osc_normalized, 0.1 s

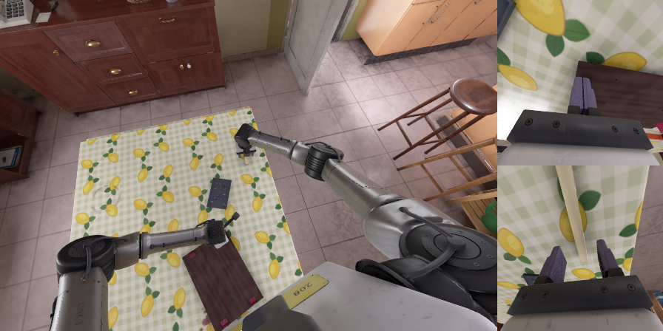R 557 -199 54, 0 0 -100, -33 -95 0, 53. L 269 88 40, -1 8 -100, -100 -8 0, 0. Base. Camera 209 -27 873, 32 -17 -93, -48 -88 0

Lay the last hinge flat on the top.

[0.000, 0.000, 0.000, 0.000, 0.000, 0.000, -0.12, 0.006, -0.002, -0.005, 0.000, 0.000, 0.000, 0.99, 0.000, 0.000, 0.000]
